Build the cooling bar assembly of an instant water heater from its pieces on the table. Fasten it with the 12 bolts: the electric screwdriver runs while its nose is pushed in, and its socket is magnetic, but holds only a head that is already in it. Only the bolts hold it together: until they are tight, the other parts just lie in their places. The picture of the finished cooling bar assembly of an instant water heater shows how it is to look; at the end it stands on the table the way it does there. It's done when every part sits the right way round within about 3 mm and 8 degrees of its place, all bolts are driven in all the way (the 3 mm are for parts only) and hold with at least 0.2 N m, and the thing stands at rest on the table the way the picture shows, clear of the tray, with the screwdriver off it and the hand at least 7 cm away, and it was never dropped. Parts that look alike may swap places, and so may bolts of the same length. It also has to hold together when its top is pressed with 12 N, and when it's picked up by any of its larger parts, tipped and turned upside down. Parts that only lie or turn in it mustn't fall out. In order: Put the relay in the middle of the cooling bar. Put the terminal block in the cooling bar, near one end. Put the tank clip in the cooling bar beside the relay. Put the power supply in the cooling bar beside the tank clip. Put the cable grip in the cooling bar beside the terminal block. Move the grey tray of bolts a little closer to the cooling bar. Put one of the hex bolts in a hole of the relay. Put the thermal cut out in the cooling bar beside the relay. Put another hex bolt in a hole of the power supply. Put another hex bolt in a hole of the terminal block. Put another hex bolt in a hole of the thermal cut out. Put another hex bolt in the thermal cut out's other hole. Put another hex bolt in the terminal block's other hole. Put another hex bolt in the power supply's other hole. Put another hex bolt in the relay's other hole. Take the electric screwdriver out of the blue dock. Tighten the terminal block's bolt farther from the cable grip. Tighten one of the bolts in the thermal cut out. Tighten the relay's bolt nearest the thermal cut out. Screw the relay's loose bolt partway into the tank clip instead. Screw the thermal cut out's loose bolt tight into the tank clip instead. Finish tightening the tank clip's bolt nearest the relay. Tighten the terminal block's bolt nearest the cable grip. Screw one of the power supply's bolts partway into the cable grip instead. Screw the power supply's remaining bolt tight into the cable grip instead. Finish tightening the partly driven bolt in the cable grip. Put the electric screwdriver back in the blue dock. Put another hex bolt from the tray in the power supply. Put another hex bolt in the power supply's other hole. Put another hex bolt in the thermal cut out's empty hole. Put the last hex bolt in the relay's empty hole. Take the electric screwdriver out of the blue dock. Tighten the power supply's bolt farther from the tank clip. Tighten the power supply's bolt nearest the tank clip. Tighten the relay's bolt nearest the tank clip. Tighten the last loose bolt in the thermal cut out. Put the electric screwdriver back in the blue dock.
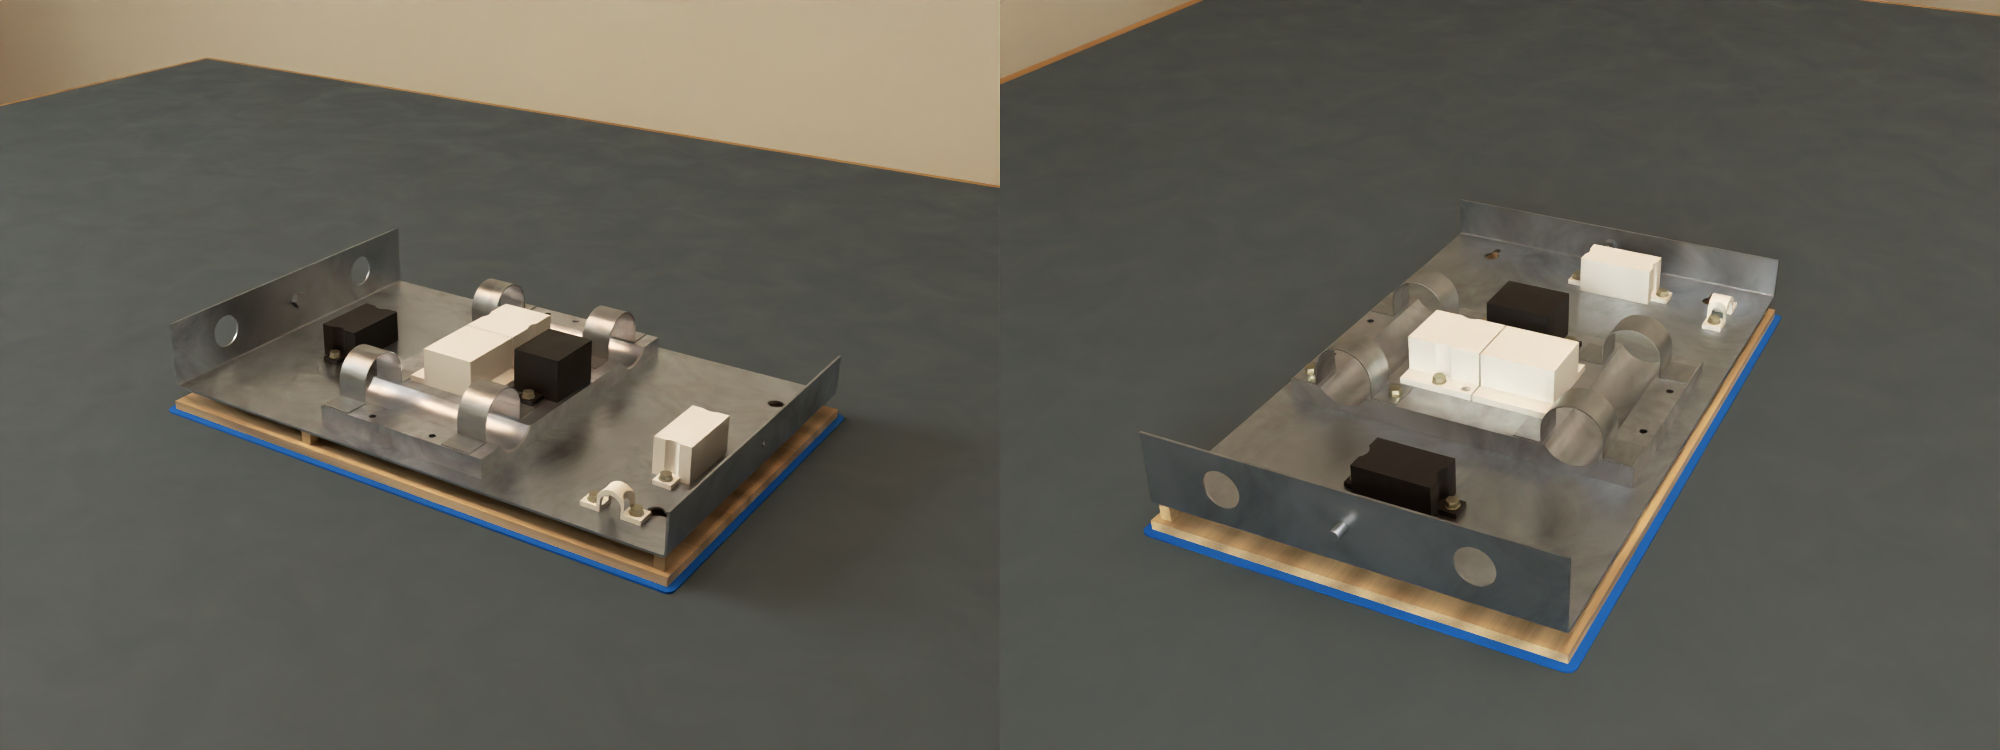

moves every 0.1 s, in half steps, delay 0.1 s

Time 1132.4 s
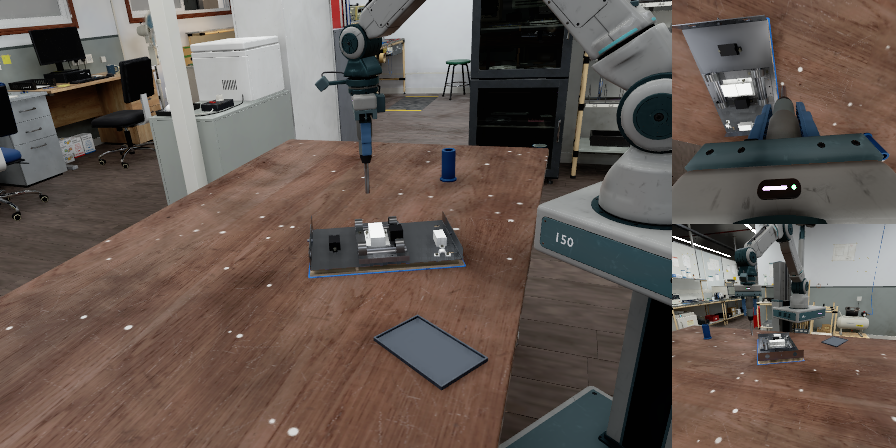C524 R508581523500600500499500600034e569477478

R432508425
R434508427
R445510433
R458514452
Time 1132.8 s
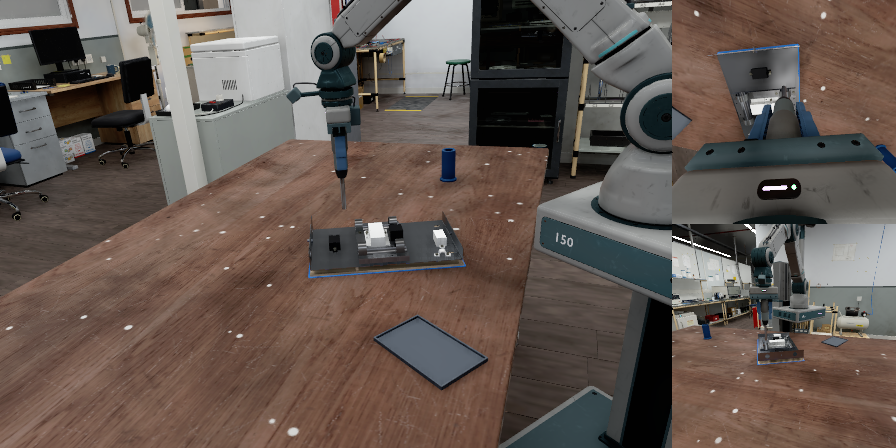C524 R494583507500600500499500600034e561479471

R473522469
R483528483
R492526490
R496524496
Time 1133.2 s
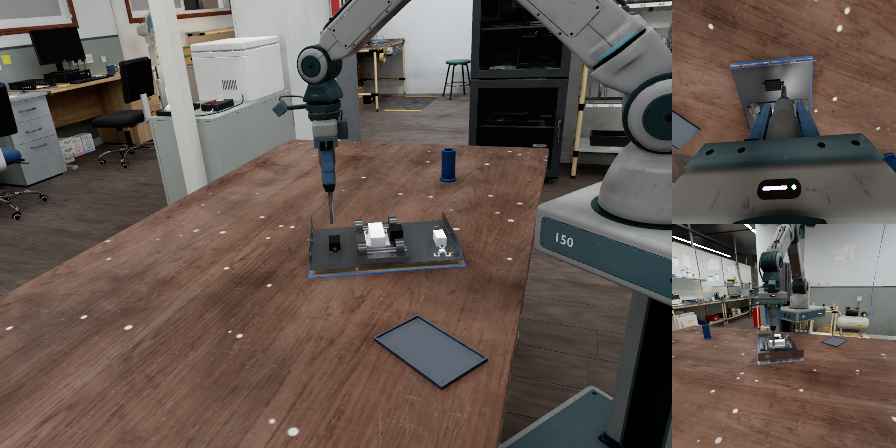C524 R489589501500600500499500600034e556482468

R498516498
hold
R500500500
hold
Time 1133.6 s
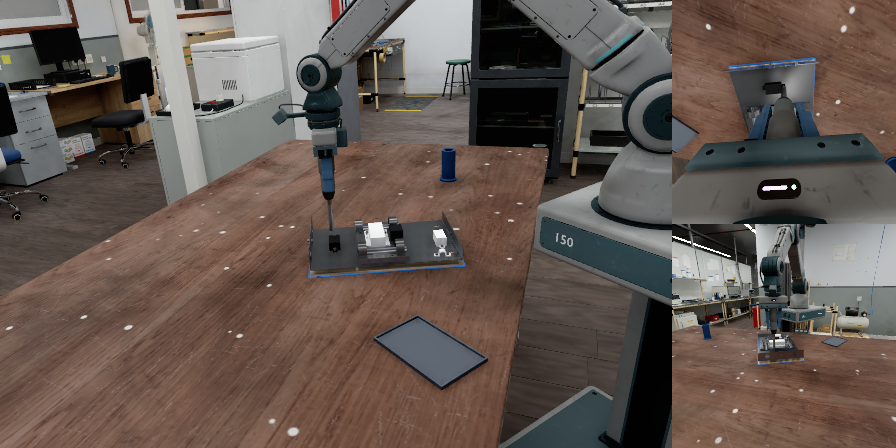C524 R489592500500600500499500600034e555484469

hold
hold
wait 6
R504508498
R508520498
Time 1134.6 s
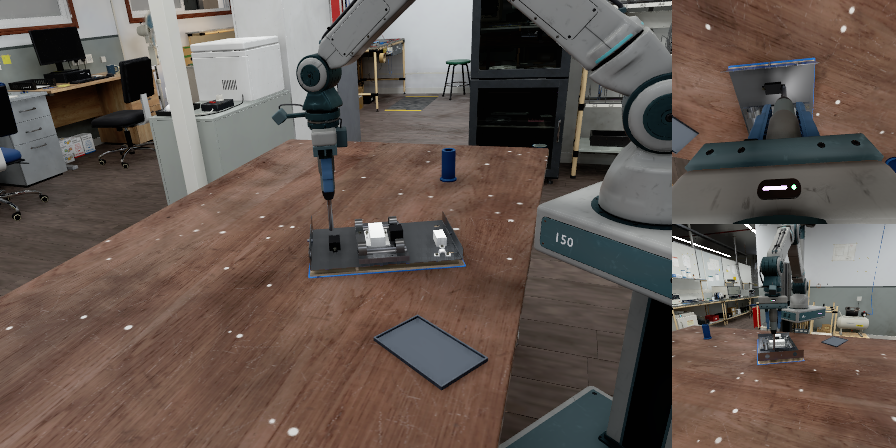C524 R488592501500600500499500600034e554484469

R506506498
R502478500
R501466480
R502476454
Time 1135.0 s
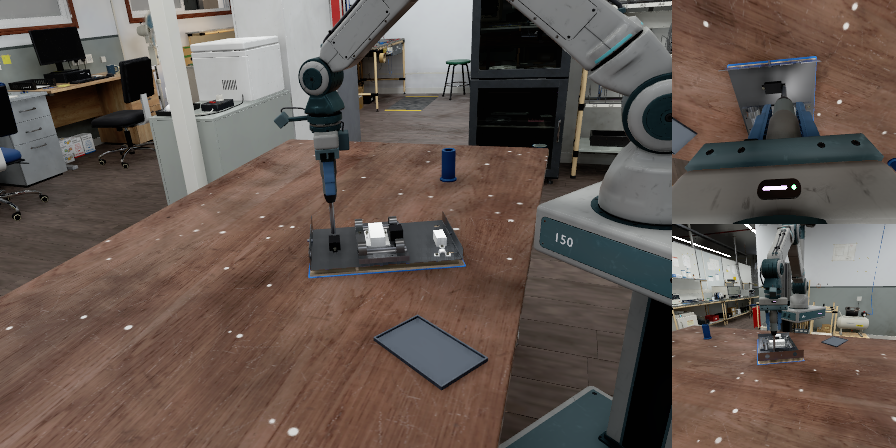C524 R489592500500600500499500600034e555484469

R499490440e507484478
R499500446
R496506466
R495512482
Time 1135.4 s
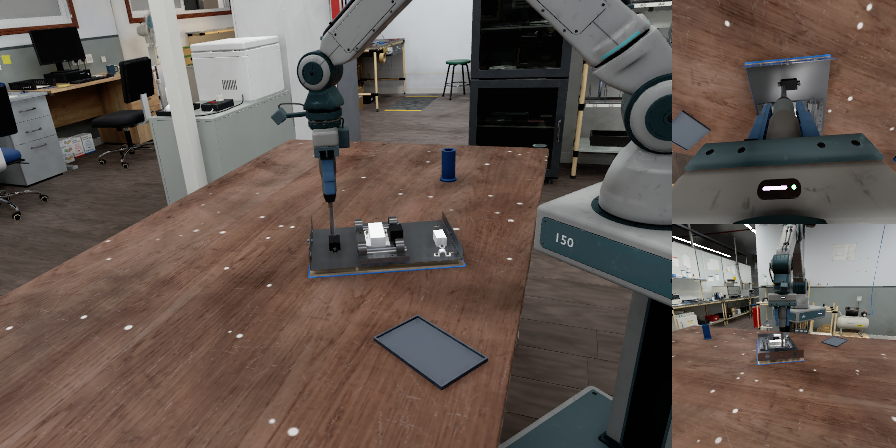C524 R489590490500600500499500600034e557480464

R496510494
hold
hold
hold
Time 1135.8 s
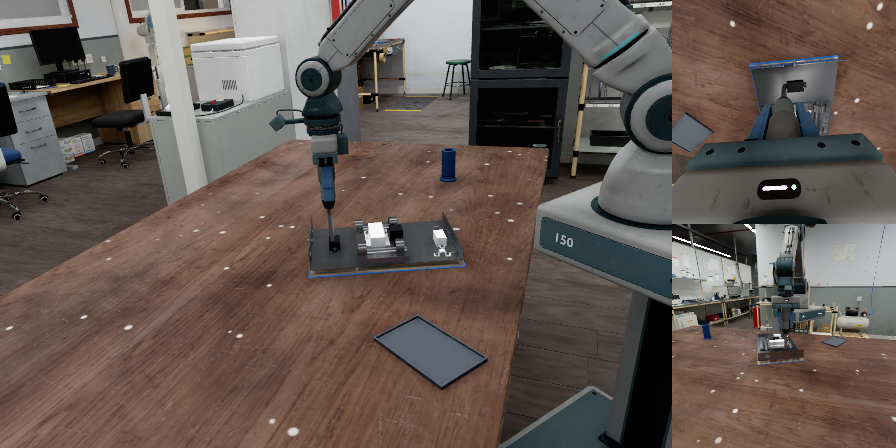C524 R489592488500600500499500600034e555481463

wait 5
R502500500
R504502500502500502500
R508504498504500504500
R508506496504500504500
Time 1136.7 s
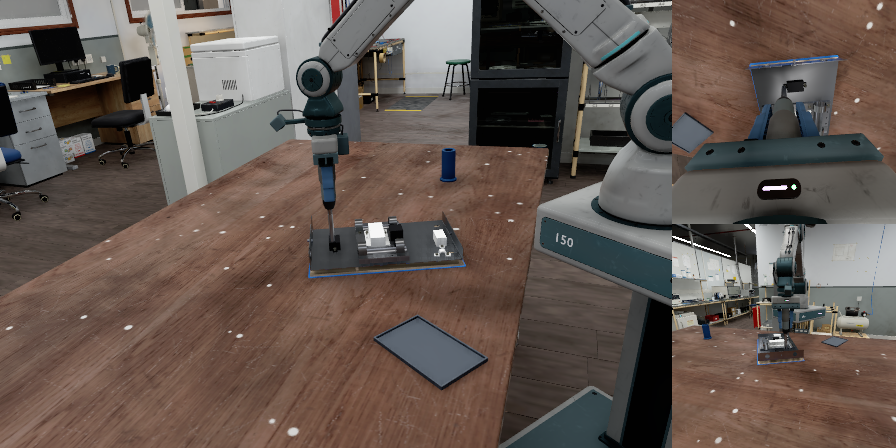C524 R489592488499600500499500600034e556481463

R508506498
R506508500502500502500
R504510502
R502510500
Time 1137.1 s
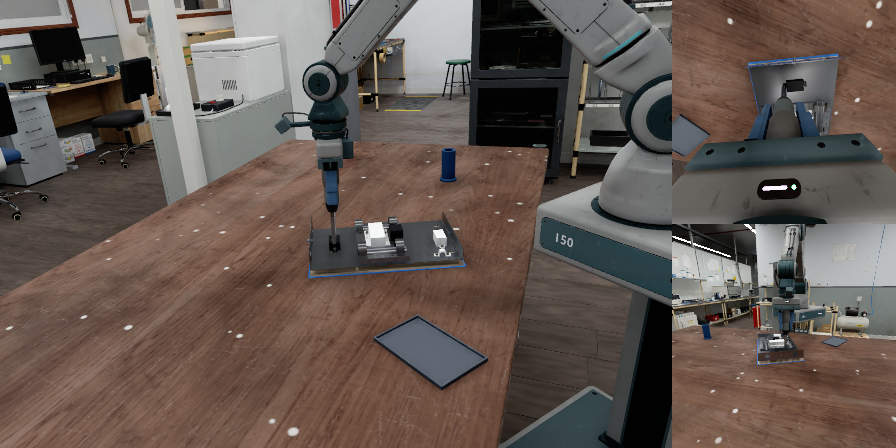C524 R490594487497600503499497600034e556480462

R500510502
R500508502
R500506502
R502506500
